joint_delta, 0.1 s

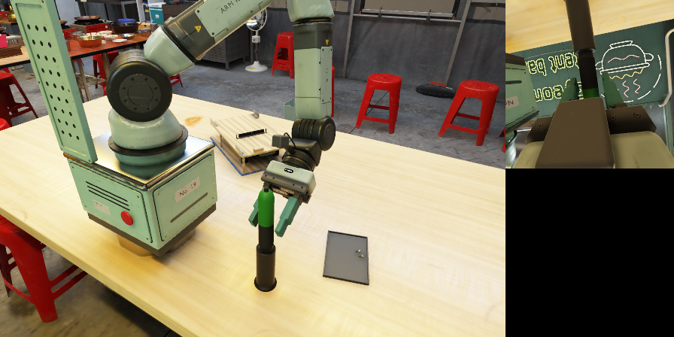R joints 40 51 -17 129 -45 51 -13, 3 -320 158, -87 0 -50, 1 -100 0, 46. Camera -430 -567 579, 72 46 -51, 54 -84 -1

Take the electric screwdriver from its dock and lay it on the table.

R500500500500500500500460
